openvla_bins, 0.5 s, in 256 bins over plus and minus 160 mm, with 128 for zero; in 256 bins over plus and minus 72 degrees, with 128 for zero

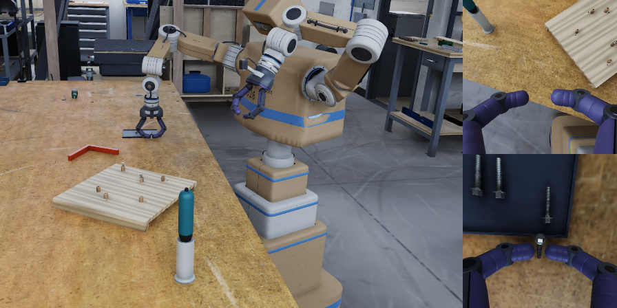R -331 -65 2046, -7 91 42, 98 -2 19, 10, tips 0 -14 130, 0 13 130. L 24 -102 1359, -48 87 2, -55 -32 77, 23, tips 0 20 130, 0 -19 131. Base. Camera 1440, 5 -93 -35

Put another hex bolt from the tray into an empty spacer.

128 129 129 110 129 125 21 128 128 128 128 128 128 128 128 128 128 128 128 46 128 128 128 128 128 128 128 128 128
